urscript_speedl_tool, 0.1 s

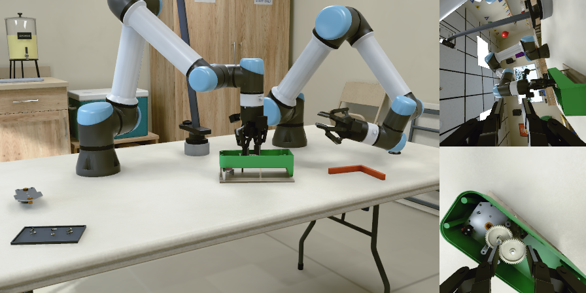R 103 363 1582, 0 100 -1, 74 0 68, 45. L 358 282 1690, -95 -29 -8, -25 92 -31, 30. Camera 452, 0 21 98, 100 0 0

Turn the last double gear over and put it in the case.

speedl(in_tool([0.000, 0.000, 0.000, 0.00, 0.00, 0.00]), a=5) # right
rq_move(75) # right
speedl(in_tool([0.000, 0.000, 0.000, 0.00, 0.00, 0.00]), a=5) # left
rq_move(165) # left
